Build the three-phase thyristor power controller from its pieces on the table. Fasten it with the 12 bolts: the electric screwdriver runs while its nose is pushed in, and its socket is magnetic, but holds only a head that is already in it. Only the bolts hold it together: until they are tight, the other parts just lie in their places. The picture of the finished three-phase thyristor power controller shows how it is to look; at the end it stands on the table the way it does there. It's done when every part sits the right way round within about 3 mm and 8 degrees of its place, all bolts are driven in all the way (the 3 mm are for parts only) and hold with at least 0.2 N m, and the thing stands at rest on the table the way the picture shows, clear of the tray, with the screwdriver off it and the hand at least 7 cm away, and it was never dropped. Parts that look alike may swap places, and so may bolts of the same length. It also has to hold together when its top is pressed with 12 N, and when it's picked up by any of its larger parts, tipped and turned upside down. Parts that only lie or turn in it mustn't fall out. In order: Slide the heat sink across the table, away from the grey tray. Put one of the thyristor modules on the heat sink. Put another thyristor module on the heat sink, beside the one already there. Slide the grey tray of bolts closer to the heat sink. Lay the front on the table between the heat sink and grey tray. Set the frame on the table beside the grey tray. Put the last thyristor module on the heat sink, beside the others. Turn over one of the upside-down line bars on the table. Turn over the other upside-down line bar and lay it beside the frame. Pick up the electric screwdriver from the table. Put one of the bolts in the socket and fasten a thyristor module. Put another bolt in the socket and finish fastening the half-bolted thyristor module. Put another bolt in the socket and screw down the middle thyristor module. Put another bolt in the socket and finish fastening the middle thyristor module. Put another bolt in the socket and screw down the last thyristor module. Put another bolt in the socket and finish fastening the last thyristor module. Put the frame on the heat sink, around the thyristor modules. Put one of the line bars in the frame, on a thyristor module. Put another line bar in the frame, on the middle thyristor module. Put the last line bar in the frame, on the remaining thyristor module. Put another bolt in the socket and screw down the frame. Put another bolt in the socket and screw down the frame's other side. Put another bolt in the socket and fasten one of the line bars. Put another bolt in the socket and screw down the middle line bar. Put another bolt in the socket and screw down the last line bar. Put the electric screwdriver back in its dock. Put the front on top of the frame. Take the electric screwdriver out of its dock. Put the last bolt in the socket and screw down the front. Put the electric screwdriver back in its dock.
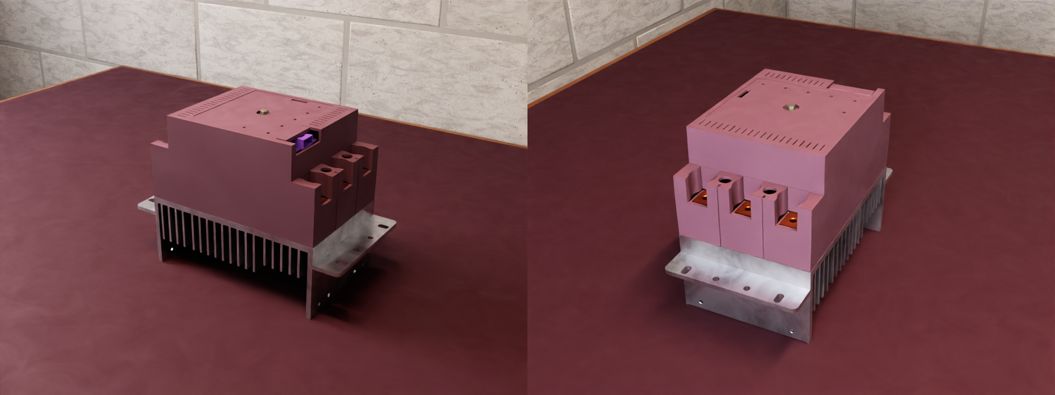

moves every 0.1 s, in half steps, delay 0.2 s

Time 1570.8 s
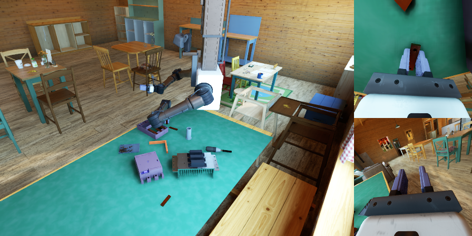C532 R418689679404482479476517596030e503688760 L477756640501600500400501493018e463699560

L500504500500500500514
L501504498501500498510
L504502498
L504488498
L506468499
L502440501
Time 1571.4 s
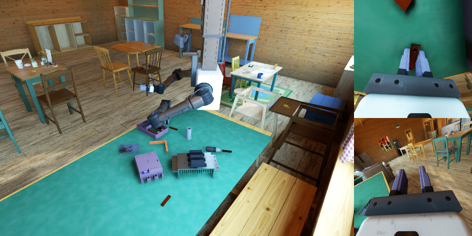C532 R418689679404482479476517596030e503688760 L478756640501600501400501493020e463699560

L499422502
L499440502
L500472500
hold
hold
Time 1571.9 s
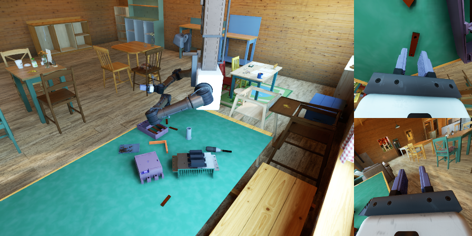C532 R418689679404482479476517596030e503688760 L478742640501600501400501493028e460692560

hold
hold
hold
hold
hold
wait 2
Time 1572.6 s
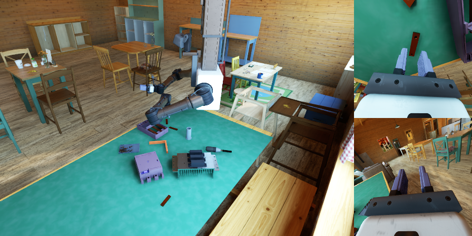C532 R418689679404482479476517596030e503688760 L478742640502600501400502493028e459692560

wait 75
L495496496499494502505
L483484480497480500500
L468470460496464499500
L453460440493448499500
L448456428491436498497
L448460425491432498500
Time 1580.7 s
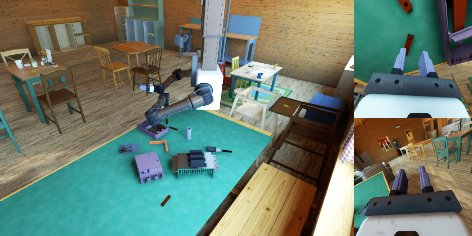C532 R418689679404483479476517596030e503688760 L473737635502600499403501475033e459690556

L450466422491430498500
L451474421490430500507
L453478419490430500500
L455480416490432500500
L458480416490432500500
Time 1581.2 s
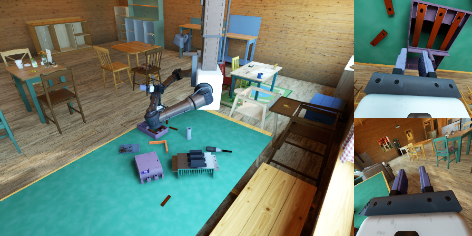C532 R418689679404483479476517596030e503688760 L461729617505600494432499427030e461684538

L462482414490430502500
L465484414490430502500
L469482412490432502500
L473480410490432502500
L476482410490430502500
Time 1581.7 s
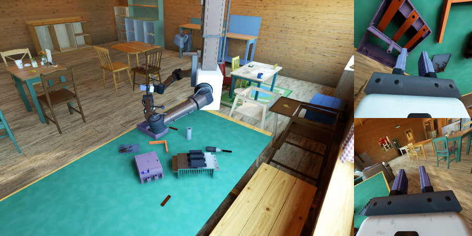C532 R418689679404483479476517596030e503688760 L450723592511599490495491401030e468680520

L478486411492430504500
L480490411492432504500
L486492408492432504500
L491492404489430504500
L495492405489432504500
